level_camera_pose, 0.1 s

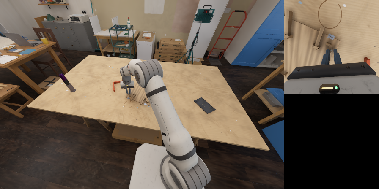R -125 635 602, 0 100 0, -100 0 -9, 13. Base. Head 10 48. Camera 675, 0 74 67, 100 0 0
R469659401500600500400500491013 B500500500 E500500

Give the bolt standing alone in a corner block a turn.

R468659401499600500404500473013
